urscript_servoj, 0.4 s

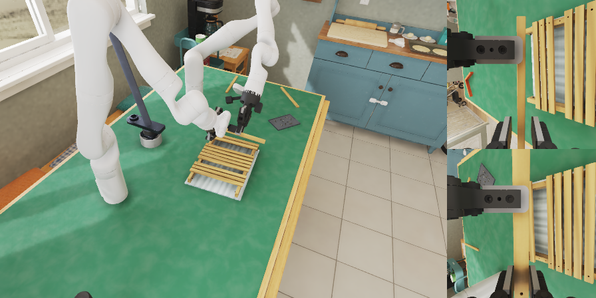R joints 10 16 -10 126 -67 43 34, 353 -16 226, 1 70 -71, 0 -71 -70, 15. L joints -32 53 -81 112 29 30 128, 431 15 223, 0 -71 -71, 0 71 -71, 21. Camera 678 -801 889, -26 69 -67, 92 40 5
servoj([0.1826, 0.2749, -0.1665, 2.1990, -1.1622, 0.7520, 0.5848]) # right
rq_move(210) # right
servoj([-0.5583, 0.9311, -1.4142, 1.9486, 0.5143, 0.5216, 2.2408]) # left
rq_move(192) # left

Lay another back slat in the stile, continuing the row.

rq_move(218) # right
servoj([-0.6152, 0.9258, -1.4700, 1.9403, 0.4938, 0.5785, 2.2564]) # left
